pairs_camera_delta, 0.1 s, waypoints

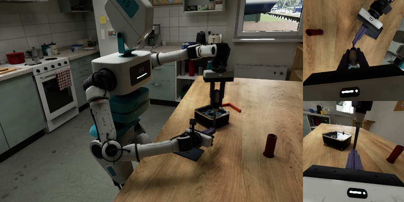R 314 153 1063, 67 -11 73, 73 23 -64, 1. L 315 14 1013, 4 92 39, -100 3 5, 29. Base. Camera 650, -5 -92 -39

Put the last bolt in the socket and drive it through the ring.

R: position x=+0 y=+0 z=+0 rotation rx=+0.1 ry=+0.2 rz=+0.3 grip=-1 | L: position x=+0 y=+3 z=+1 rotation rx=+1.0 ry=+18.4 rz=+7.8 grip=-29 | base forward=+0 left=+0 turn_left=+0.0
